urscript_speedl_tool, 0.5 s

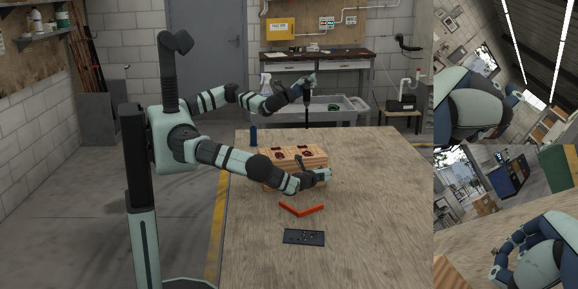R 385 715 1603, 14 22 97, 99 -1 -14, 0, tips 15 34 89, 16 45 91, 6 38 53, -8 36 47. L 385 367 1701, 83 -31 -46, -39 27 -88, 0, tips 33 -53 86, 17 -31 66, 4 -27 62, -8 -25 57. Base. Camera 892, -2 34 94, 100 5 0

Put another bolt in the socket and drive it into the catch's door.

speedl(in_tool([0.131, -0.069, 0.142, 0.17, 0.67, 0.03]), a=5) # right
rq_move(255) # right
set_thumb([0.000, 0.000, 0.000]) # right
set_index([0.000, 0.000, 0.000]) # right
set_middle([0.000, 0.000, 0.000]) # right
set_ring([0.000, 0.000, 0.000]) # right
speedl(in_tool([0.014, 0.016, 0.040, 0.12, -0.04, 0.04]), a=5) # left
rq_move(255) # left
set_thumb([0.000, 0.000, 0.000]) # left
set_index([-0.002, 0.000, -0.002]) # left
set_middle([0.000, 0.000, 0.000]) # left
set_ring([0.000, 0.000, 0.000]) # left
set_base([0.000, 0.000, 0.000])
